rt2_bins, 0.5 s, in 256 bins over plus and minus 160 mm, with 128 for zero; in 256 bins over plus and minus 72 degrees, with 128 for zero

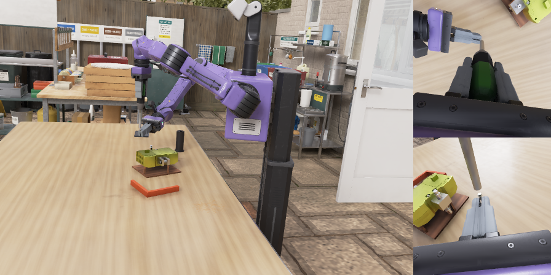R 506 -39 871, 32 90 -30, 94 -34 0, 2. L 511 -22 1048, 0 1 -100, 26 97 1, 32. Base. Camera 132 1656 1320, 4 -97 -25, -100 -6 7

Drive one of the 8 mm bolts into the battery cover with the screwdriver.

0 128 128 128 128 128 128 247 127 127 121 128 128 128 184 128 128 128
